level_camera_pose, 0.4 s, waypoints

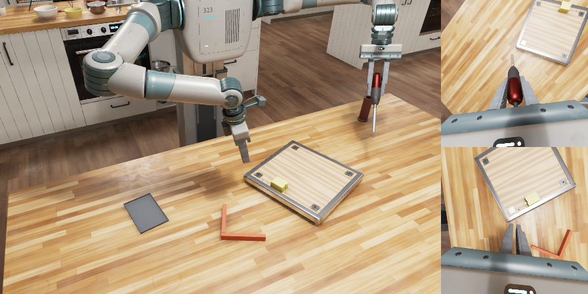R 79 680 886, 21 97 13, 17 10 -98, 8. L 556 557 1108, 2 95 -31, -96 10 26, 32. Camera 820, 0 58 81, 100 0 0
R520670472521597513517510402008 L639639527502595469404510526032

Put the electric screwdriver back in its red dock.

R493664467502600502494502400009 L646636544494595469414480454023
